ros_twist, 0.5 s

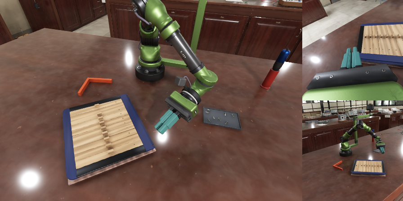R 464 176 111, 74 -49 -45, -55 -83 1, 6. Camera 785 231 508, -72 -20 -66, -29 96 2

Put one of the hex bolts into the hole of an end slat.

twist: {linear: {x: 0.042, y: -0.069, z: -0.070}, angular: {x: -0.16, y: -0.23, z: -0.18}}
gripper: {position: 0.000}
